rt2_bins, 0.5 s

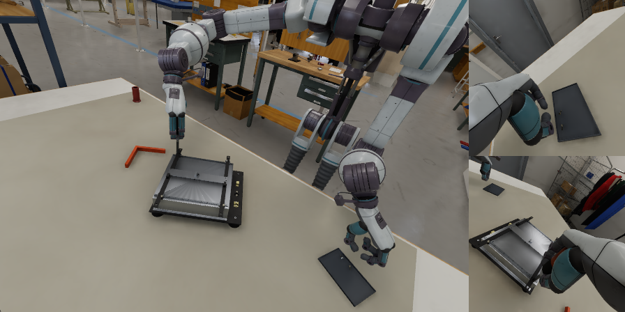R 602 -387 189, -2 -1 -100, 70 71 -2, 21, tips 20 35 153, 33 76 154, 8 78 154. L 494 322 54, 1 0 -100, -20 -98 -1, 1, tips 24 -42 133, 27 -74 135, 9 -54 92. Base. Camera 1074 167 652, -68 -42 -60, -61 78 15

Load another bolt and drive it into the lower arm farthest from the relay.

0 128 127 127 128 128 128 240 128 128 128 128 128 128 128 128 128 128 128 128 128 128 128 253 128 128 128 128 128 128 128 128 128 128 128 128
